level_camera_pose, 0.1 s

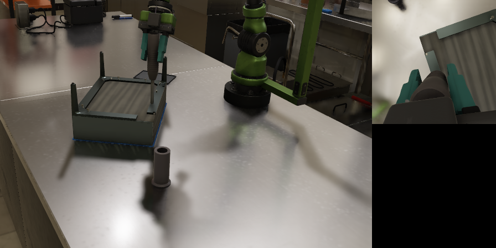R -75 372 1164, -10 90 -42, -97 0 23, 37. Camera 604, 2 44 90, 100 -5 0
R481593541490590458403500523037

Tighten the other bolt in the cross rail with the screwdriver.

R481594541490590457403500523027
